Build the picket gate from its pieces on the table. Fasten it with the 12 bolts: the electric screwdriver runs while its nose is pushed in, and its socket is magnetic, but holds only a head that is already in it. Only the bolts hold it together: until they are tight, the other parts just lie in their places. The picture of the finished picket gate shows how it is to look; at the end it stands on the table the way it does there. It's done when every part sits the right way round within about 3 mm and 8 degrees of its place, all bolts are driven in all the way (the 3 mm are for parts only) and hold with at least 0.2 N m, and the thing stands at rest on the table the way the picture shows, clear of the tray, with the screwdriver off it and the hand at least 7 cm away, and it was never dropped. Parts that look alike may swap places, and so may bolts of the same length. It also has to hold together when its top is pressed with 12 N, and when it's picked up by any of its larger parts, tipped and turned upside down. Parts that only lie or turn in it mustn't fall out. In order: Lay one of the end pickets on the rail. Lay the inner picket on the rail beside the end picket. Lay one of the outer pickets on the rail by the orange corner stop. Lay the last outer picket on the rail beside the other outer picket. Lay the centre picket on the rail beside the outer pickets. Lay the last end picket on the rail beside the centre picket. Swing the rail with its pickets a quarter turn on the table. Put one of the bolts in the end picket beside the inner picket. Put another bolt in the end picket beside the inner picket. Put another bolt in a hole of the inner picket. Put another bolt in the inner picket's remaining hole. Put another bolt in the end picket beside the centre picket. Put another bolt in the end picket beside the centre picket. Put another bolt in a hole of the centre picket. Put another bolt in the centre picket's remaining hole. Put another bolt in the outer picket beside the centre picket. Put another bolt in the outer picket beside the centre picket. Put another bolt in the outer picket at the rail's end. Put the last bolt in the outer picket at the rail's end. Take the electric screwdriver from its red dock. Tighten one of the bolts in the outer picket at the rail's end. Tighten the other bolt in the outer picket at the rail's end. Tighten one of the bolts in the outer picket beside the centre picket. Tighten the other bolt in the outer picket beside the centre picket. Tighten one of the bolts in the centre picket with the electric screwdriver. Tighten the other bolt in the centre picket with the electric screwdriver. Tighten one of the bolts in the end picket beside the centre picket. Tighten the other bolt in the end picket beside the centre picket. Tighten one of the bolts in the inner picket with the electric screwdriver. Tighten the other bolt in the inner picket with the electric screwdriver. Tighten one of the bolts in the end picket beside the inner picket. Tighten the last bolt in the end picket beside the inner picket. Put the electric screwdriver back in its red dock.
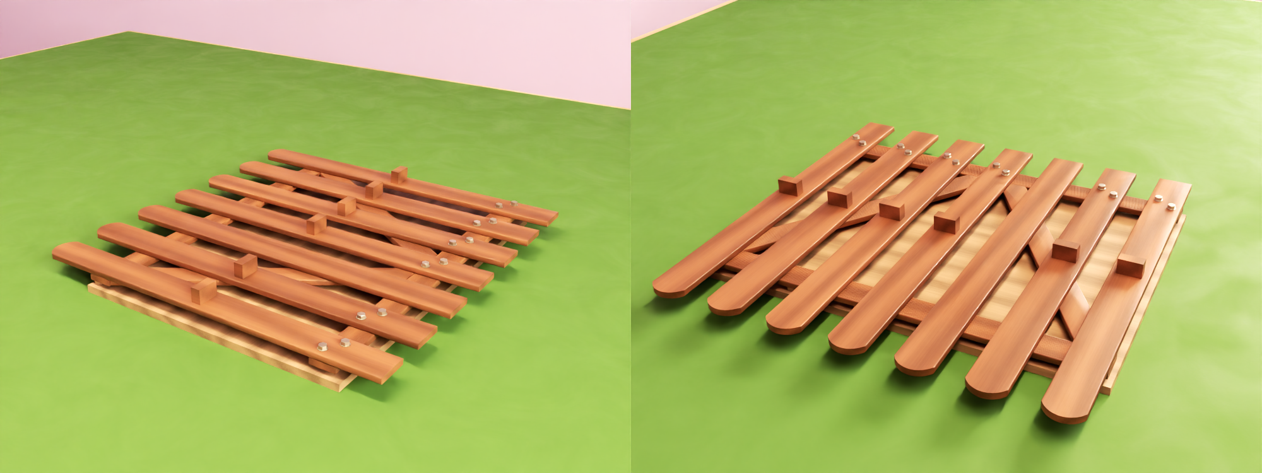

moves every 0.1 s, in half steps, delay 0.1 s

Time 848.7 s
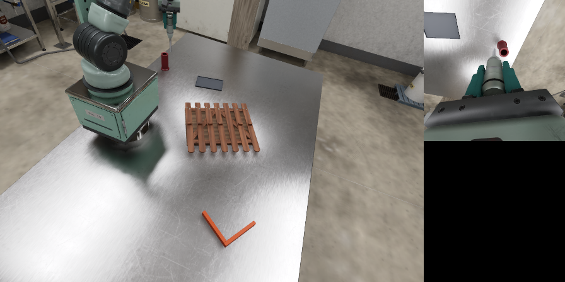C549 R463631541500600504401500490033e459528471

R469508527496500498500
R483512514
R494512505
hold
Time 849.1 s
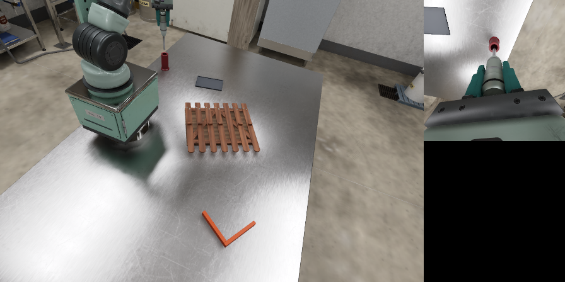C549 R456633548501600501401501490033e456532477

R500500500
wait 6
R502500500
R502504500
R502510500
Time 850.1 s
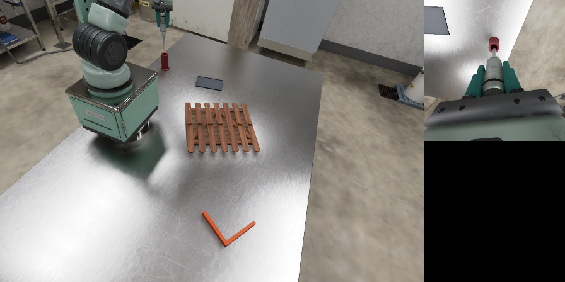C549 R456634548501600501401501490033e456532478

R500524500
R498538498
R498552498
R500556500
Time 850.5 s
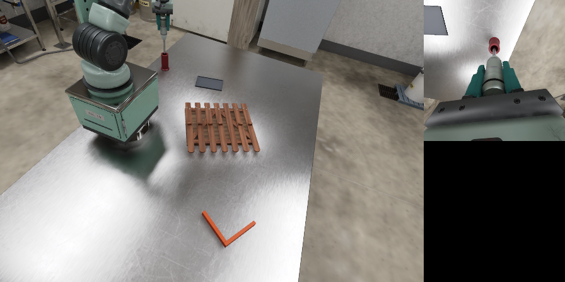C549 R456639548501600501401501490033e457534480

R502556500
R502550500
R500544500
R500534500
